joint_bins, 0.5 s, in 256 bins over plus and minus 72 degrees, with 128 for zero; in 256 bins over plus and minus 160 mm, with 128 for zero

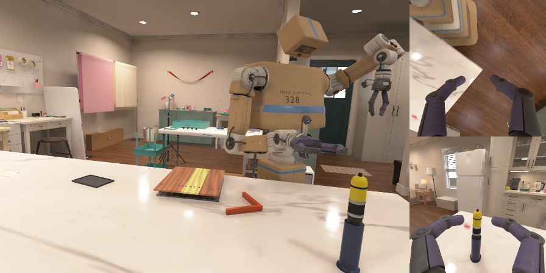R joints 2 10 -12 111 30 -20 89, 538 -355 253, 96 -27 3, -27 -96 0, 46, tips 0 -31 130, 0 31 130. L joints 135 39 -101 126 -84 37 86, 298 249 341, 0 0 -100, 0 100 0, 46, tips 0 31 146, 0 -31 147. Torso joints 516. Base. Camera 950 -921 378, -89 44 -16, 44 90 4

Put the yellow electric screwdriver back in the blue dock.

done
